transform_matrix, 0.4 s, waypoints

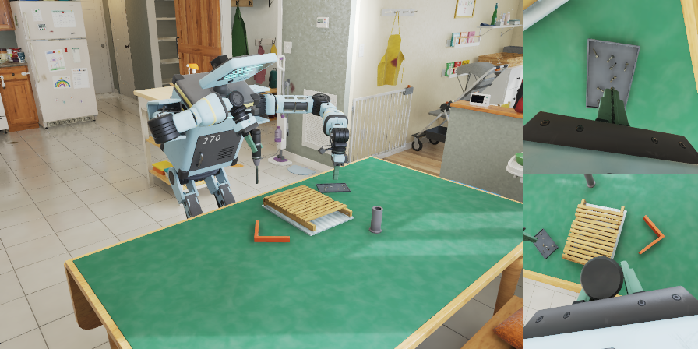R 462 -52 285, 45 22 -86, 43 -90 -1, 36. L 509 387 58, 0 -4 -100, -76 65 -3, 2. Base. Camera 1716 -1017 804, -73 57 -37, 62 78 0
right matrix: 0.782 0.428 0.453 0.462 0.366 -0.904 0.222 -0.052 0.504 -0.008 -0.864 0.285; gripper: 0.036
left matrix: -0.646 -0.763 -0.004 0.509 -0.762 0.646 -0.045 0.387 0.037 -0.026 -0.999 0.058; gripper: 0.002
base: 0.000 0.000 0.000

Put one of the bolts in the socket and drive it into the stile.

right matrix: 0.781 0.428 0.454 0.482 0.366 -0.904 0.222 -0.057 0.505 -0.007 -0.863 0.295; gripper: 0.026
left matrix: -0.486 -0.874 -0.025 0.532 -0.783 0.448 -0.432 0.251 0.389 -0.190 -0.902 0.135; gripper: 0.000
